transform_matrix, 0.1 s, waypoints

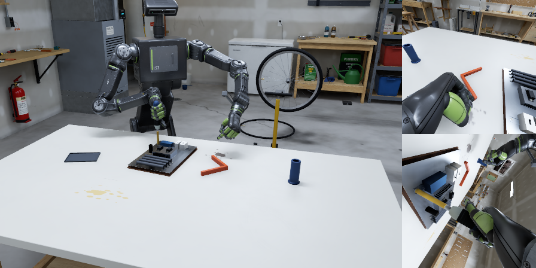R 458 -188 925, 60 -75 -25, 77 63 -4, 0, tips 65 96 78, 21 31 70, 5 29 60, -11 28 55, -27 37 70. L 638 96 857, -17 -61 -77, -98 15 10, 0, tips 21 -44 80, 17 -47 124, 6 -44 74, -10 -40 66, -22 -38 60. Base. Camera 2036 -596 1476, -86 37 -36, 39 92 0
right matrix: -0.194 0.772 0.605 0.458 0.170 0.634 -0.755 -0.188 -0.966 -0.043 -0.254 0.925; gripper: 0.000; thumb: 0.065 0.096 0.078; index: 0.021 0.031 0.070; middle: 0.005 0.029 0.060; ring: -0.011 0.028 0.055; little: -0.027 0.037 0.070
left matrix: -0.054 -0.984 -0.171 0.638 -0.774 0.149 -0.615 0.096 0.630 0.100 -0.770 0.857; gripper: 0.000; thumb: 0.021 -0.044 0.080; index: 0.017 -0.047 0.124; middle: 0.006 -0.044 0.074; ring: -0.010 -0.040 0.066; little: -0.022 -0.038 0.060
base: 0.000 0.000 0.000

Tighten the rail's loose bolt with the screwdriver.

right matrix: -0.201 0.762 0.615 0.458 0.169 0.646 -0.745 -0.189 -0.965 -0.046 -0.259 0.926; thumb: 0.065 0.096 0.080; index: 0.021 0.030 0.066; middle: 0.005 0.031 0.059; ring: -0.011 0.029 0.053; little: -0.027 0.038 0.067
left matrix: -0.053 -0.984 -0.172 0.638 -0.775 0.149 -0.615 0.096 0.630 0.100 -0.770 0.857; thumb: 0.022 -0.044 0.080; middle: 0.006 -0.043 0.075; ring: -0.010 -0.040 0.064
